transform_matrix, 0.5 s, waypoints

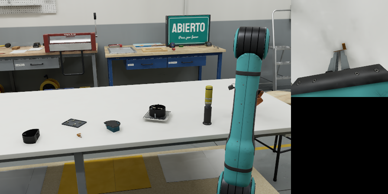R 545 -249 15, 5 21 -98, 97 -23 0, 10. Camera -814 509 607, 94 -15 -32, -16 -99 -2
matrix: 0.229 0.972 0.053 0.545 0.949 -0.235 0.211 -0.249 0.217 0.002 -0.976 0.015; gripper: 0.010

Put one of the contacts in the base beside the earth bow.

matrix: 0.229 0.972 0.053 0.545 0.949 -0.235 0.211 -0.249 0.218 0.002 -0.976 0.014; gripper: 0.008
